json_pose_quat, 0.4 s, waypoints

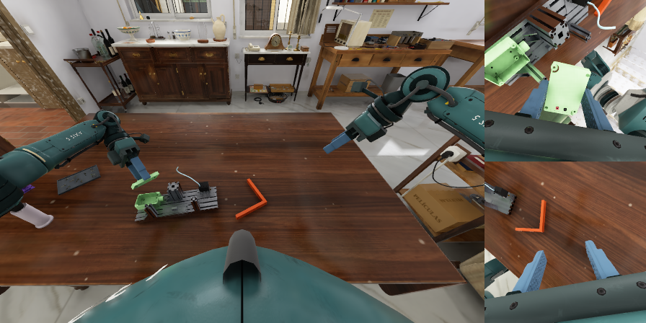R 481 -268 266, 20 42 -88, 71 -68 -16, 61. L 436 314 164, -57 -55 -62, -25 -60 76, 50. Base. Head 0 45. Camera 111 0 567, 71 0 -71, 0 -100 0
{"right": {"position": [0.481, -0.268, 0.266], "rotation": [0.162, -0.899, -0.364, -0.180], "gripper": 0.061}, "left": {"position": [0.436, 0.314, 0.164], "rotation": [0.376, 0.867, -0.240, -0.222], "gripper": 0.050}, "base": [0.000, 0.000, 0.000], "head": [-0.001, 0.787]}

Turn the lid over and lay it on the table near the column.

{"right": {"position": [0.481, -0.314, 0.259], "rotation": [0.081, -0.902, -0.374, -0.198], "gripper": 0.064}, "left": {"position": [0.471, 0.370, 0.122], "rotation": [0.221, 0.867, -0.422, -0.150], "gripper": 0.040}}
